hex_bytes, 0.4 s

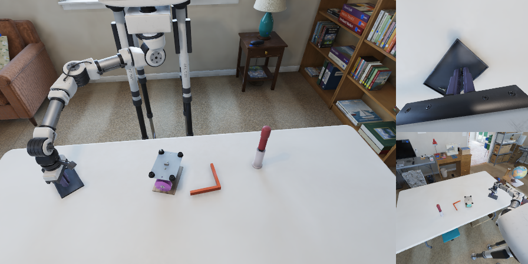R -574 825 565, 0 100 1, 9 1 -100, 8. Base. Camera 851, -1 69 73, 100 1 0

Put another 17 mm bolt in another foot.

B5487F74B7F6812A95FF5800800800
